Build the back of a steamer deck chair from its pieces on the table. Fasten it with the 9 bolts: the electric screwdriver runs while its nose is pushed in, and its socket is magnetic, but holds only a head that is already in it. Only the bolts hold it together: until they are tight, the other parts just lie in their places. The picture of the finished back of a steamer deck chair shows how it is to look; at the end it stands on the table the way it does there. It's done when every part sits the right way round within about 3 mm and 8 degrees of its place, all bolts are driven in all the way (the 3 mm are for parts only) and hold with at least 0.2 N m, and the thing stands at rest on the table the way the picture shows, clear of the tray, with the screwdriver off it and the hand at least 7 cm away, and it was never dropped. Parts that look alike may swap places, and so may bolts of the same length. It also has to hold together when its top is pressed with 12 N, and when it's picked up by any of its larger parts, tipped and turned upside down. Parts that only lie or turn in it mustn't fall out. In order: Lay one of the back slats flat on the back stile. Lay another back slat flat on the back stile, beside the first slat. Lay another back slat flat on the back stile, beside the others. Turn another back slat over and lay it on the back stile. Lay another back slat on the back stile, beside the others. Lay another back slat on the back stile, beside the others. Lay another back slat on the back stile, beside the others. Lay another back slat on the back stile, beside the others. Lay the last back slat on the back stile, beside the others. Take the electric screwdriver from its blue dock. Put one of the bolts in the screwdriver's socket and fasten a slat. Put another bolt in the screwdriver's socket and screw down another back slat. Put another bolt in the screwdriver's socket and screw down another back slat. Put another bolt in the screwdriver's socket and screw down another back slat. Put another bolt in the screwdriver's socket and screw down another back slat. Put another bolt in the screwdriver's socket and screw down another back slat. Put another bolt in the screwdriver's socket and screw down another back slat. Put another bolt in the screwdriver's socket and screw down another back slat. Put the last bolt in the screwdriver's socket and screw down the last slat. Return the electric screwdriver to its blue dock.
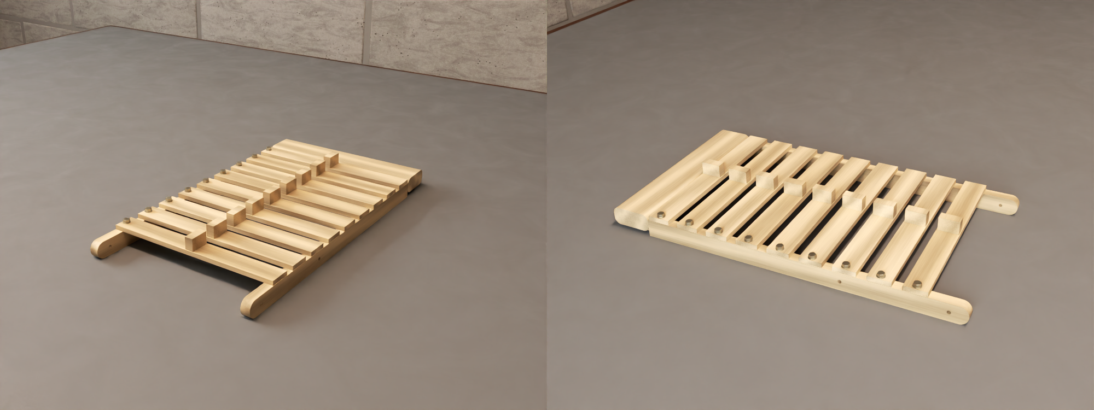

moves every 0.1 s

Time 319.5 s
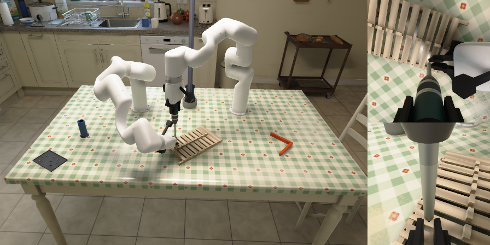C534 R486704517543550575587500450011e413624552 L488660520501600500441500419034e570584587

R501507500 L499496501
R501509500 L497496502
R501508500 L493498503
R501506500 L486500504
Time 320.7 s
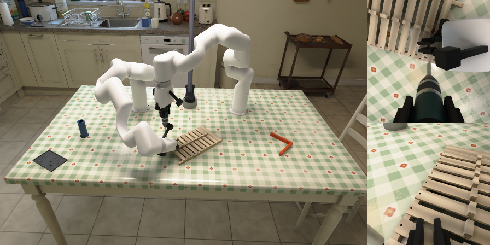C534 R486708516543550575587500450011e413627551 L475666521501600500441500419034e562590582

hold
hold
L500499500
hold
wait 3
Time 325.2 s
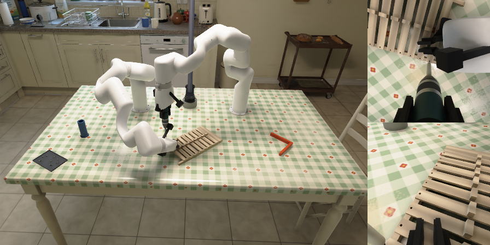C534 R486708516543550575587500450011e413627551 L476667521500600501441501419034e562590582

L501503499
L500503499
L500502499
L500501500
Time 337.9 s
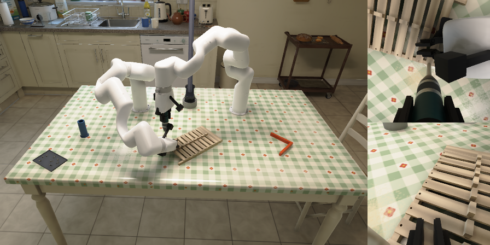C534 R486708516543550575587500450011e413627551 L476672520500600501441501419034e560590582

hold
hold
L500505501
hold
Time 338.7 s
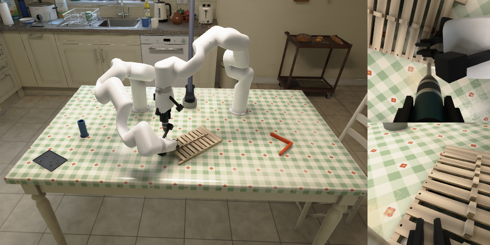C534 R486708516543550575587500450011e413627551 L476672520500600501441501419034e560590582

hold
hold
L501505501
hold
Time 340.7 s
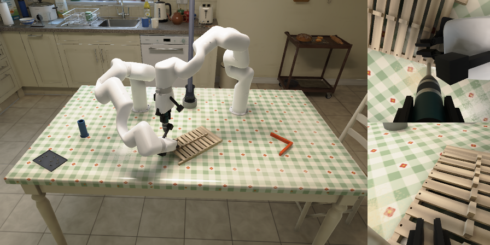C534 R486708516543550575587500450011e413627551 L476672520500600501442500418034e561590582

hold
L500505500
hold
hold
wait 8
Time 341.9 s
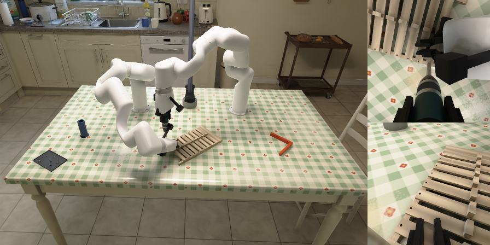C534 R486708516543550575587500450011e413627551 L476672520500600501441501419034e560591582

L501501501
L501498501
L500496500
L500494500
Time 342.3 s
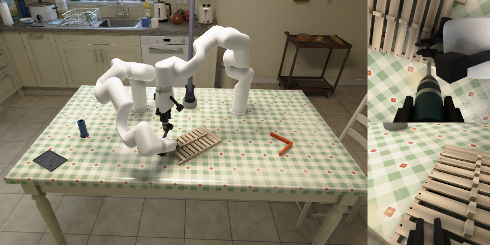C534 R486708516543550575587500450011e413627551 L476672520500600501441500419034e561590582

L500491500
L500488500
L499487500
L500489500
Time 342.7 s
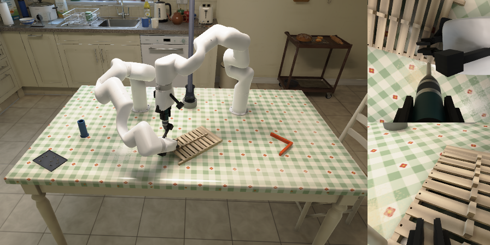C534 R486708516543550575587500450011e413627551 L476668521500600501441501419034e561590583

R499499501 L500487500
R499494500 L500487499
R499488498 L500491500
R499485496
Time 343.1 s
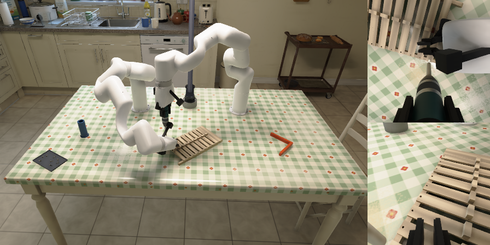C534 R486705516543550575587500450011e413626551 L476664521500600501441501419034e562589583

R499491497
R499498500 L500499500
hold
hold
hold
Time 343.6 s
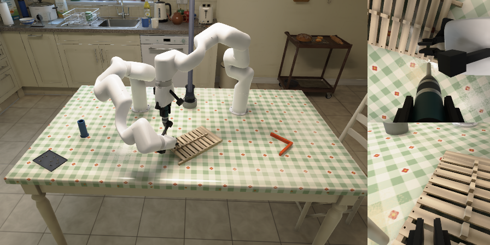C534 R486704516543550575587500450011e413625552 L476664521500600501441501419034e562589583

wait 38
R500499499 L500498500
R497496495 L500496500
R493493490 L499493500
R485490484499501501500 L499489500
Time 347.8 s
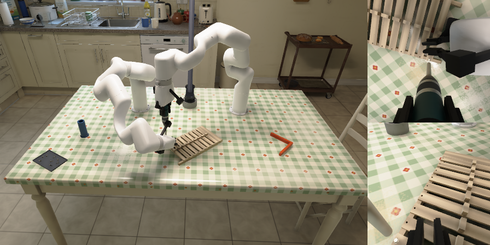C534 R483701513543550575587500450011e413625552 L476662520500600501441500419034e562589583

R476489481497501502500 L499486500
R466490481495503503500 L500482500
R459492484493504504500 L500481500
R452495487492505505500 L501481499500501500500
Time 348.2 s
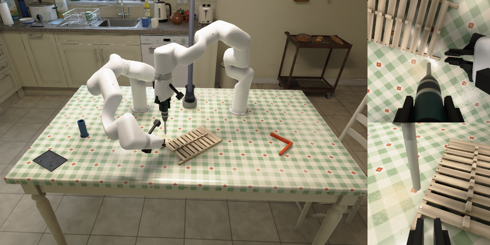C534 R468698506544559568584500446011e409621554 L476655520499600501441500419034e562589584

R451495490491505506500 L502484499500503500500
R449498491491505507500 L503487499500510500500
R449498490490505507500 L503489499500517500500
R449499491491505507500 L505493498500525499500
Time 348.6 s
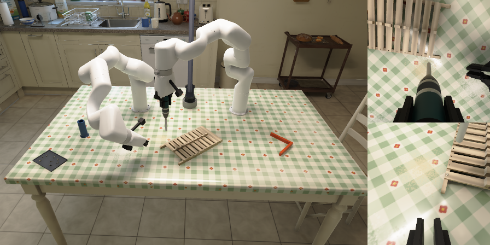C534 R446697502542571556580500440011e402612562 L477650520500600501427500432034e562589583

R449498491491505507500 L507497497500531499500
R450497492491505507500 L509499495500533500500
R448497491491506507500 L509499496500534501500
R447497491491506507500 L508498497499535500500
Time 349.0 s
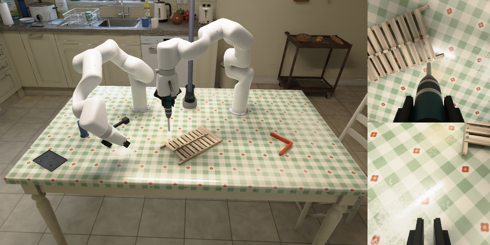C534 R424695499538582543574500433011e398605570 L481650518500600500403500475034e565588583

R450499492491505507500 L508500497499534500500
R451498492491505508500e491491515 L508501497500533500500
R449498492492506509500 L508503497500530500500
R449498491492506509500 L505508499500523500500
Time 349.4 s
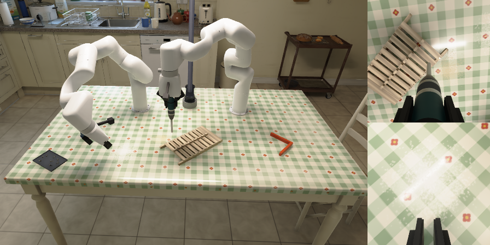C534 R402695496531590530568501427011e394601576 L484651517501600500402501522034e567587583

R451497491492505508500 L503510499500515500500
R450497490492505508500 L502510498500508500500
R449499491492505509500 L501508498
R450499491492506509500
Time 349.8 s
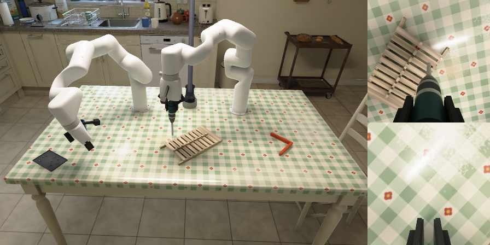C534 R380694492521596517563500422011e392600580 L484655516501600500405501532034e568587583

R447499492492506510500 L500501499500500500500
R448503493492507511500
R450505491491508512504 L500499500
R450509491491510514500
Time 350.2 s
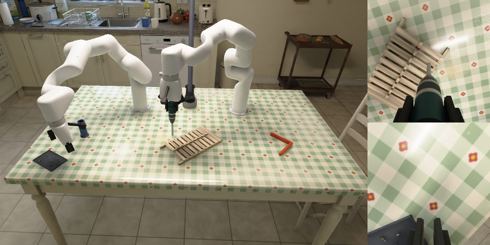C534 R358695489505600504553500415011e390600582 L484656516501600500405501532034e568587583

R451514491490511516500
R458517492490510516500
R465517495491508516500
R475518496492506516500
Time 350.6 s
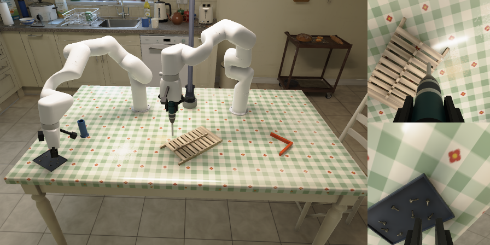C534 R340702487482598492541500409015e390601581 L484656516500600500405501532034e568587583

R488520497494504513500
R496516498495502509500
R498511500497500506503
R501505500
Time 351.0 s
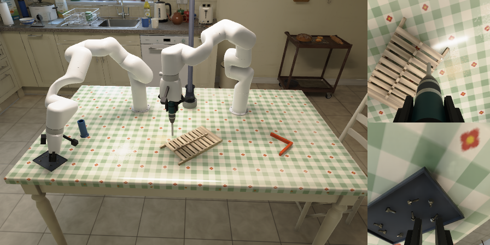C534 R337708487471595488539500408018e391601579 L484656516500600500405501532034e568587583

R502502499499500502500
R501501500500500501495
hold
hold
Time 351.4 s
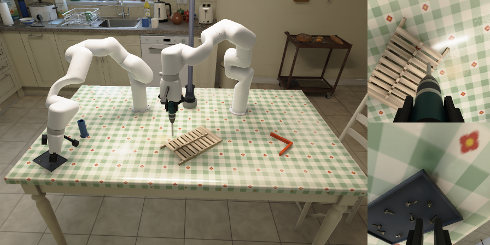C534 R338708487470595488539501408013e392601578 L484656516500600500405501532034e568587583

R500500500
hold
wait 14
R500501500500500500497
R500503500
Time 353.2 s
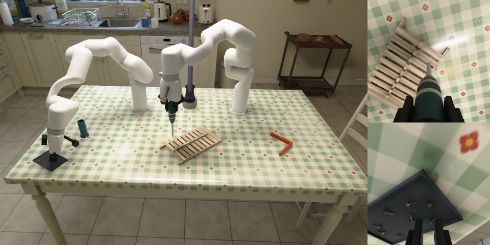C534 R338708487470595488539501408011e392601578 L484656516500600500405501532034e568587583

R500505500
R500506500
R501506500
R501506500
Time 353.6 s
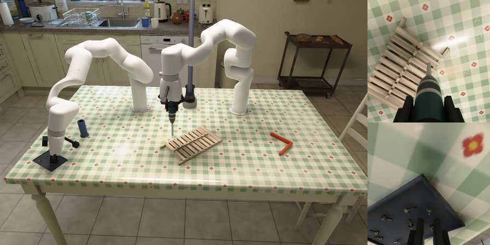C534 R338711487470595488539501408010e391602577 L484656516500600500405501532034e568587583

R501505500
R500504500
R500503500
R500503499
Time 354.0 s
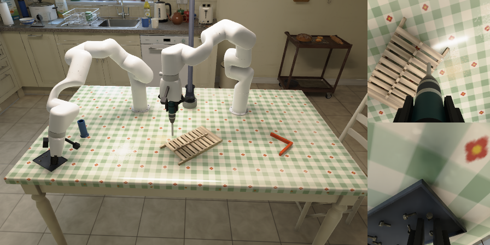C534 R338712487470595488539501408010e391603577 L484656516500600500405501532034e568587583

hold
R500501500
R500501500
R500502501
R500502500
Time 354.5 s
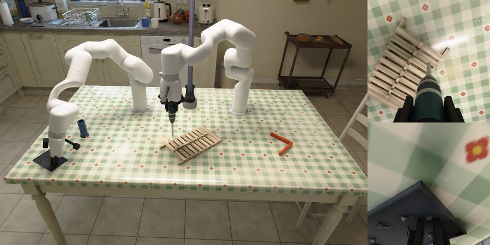C534 R338713486470595488539500408010e391603576 L484656516500600500405501532034e568587583

hold
R500500500
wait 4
R500500500500500500490
hold
hold
hold
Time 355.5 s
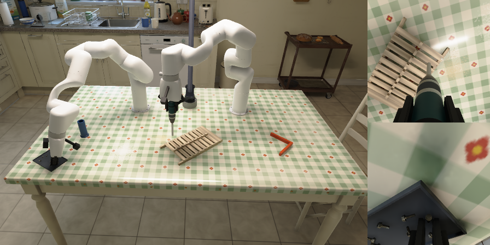C534 R338713486470595488539501408004e391603576 L484656516500600500405501532034e568587583

hold
hold
hold
hold
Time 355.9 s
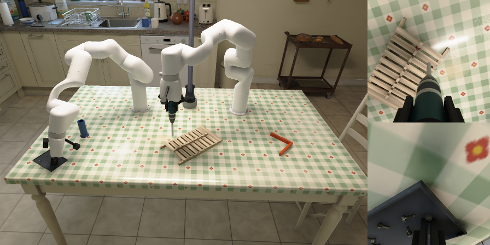C534 R338713486470595488539501408002e391603576 L484656516501600500405501532034e568587583

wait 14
R500498500
R500494500501500498500
R501488500502500495500
R503480500503500492500
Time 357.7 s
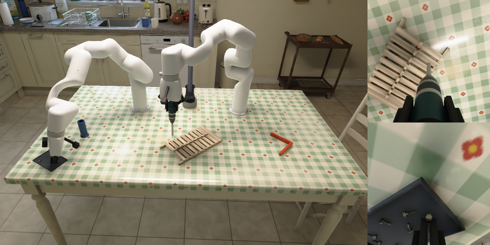C534 R338711487473596489539501408002e390603577 L484656516500600500405501532034e568587583

R509475501505500488500
R520472504508500483500
R531476507509500479500
R541481509510500478500
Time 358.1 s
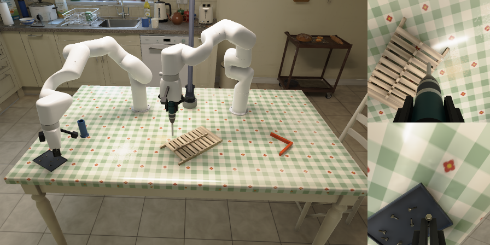C534 R346700488495600498539500408002e389601581 L484656516500600500405501532034e568587583

R546487509509500480500
R550492509508499483500
R548496510507500486500
R550499510506500487500
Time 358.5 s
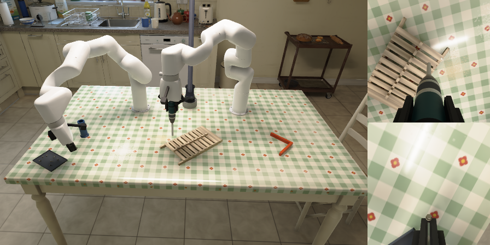C534 R366696491519598508539500408002e389601581 L484656516501600500405501532034e568587583

R549502511506499488500
R548503511505499489500
R548502510505500490500
R549501510505500490500
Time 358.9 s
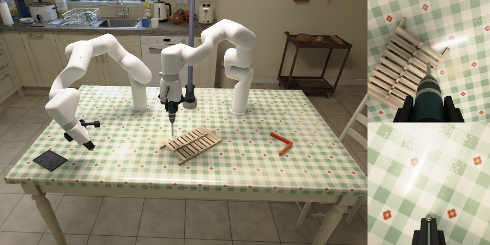C534 R386696495535593515540500408002e391599582 L484656516501600500405501532034e568587583

R551500511505499489500
R549501510505499489500
R548501509505500490500
R549502509505500489500
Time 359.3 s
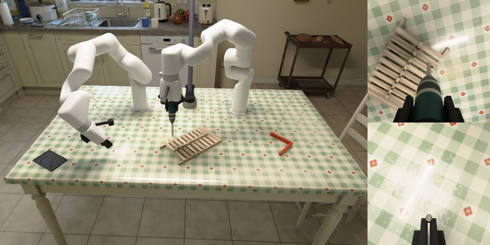C534 R408697499548585522541500409002e393598581 L484656516501600500405501532034e568587583

R549501509505499489500
R549501510505499489500
R551500511505499490500
R549499510504500490500
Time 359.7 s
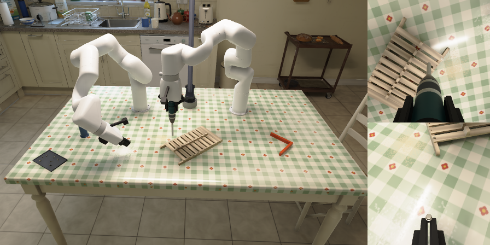C534 R429697503560575528542500409002e393599579 L484656516501600500405501532034e568587583

R548499510504500490500
R549500510505500490500
R549500509505500490500
R549501510505500490500
